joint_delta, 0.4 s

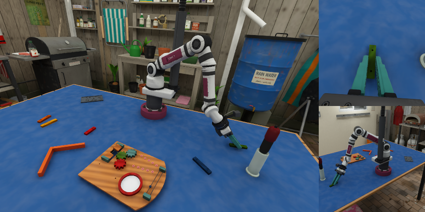R joints -64 53 111 119 39 8, 123 495 15, -14 69 -71, 98 20 0, 16. Camera 786 292 485, -85 -28 -46, -34 94 7

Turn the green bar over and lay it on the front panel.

R500493503496496507490
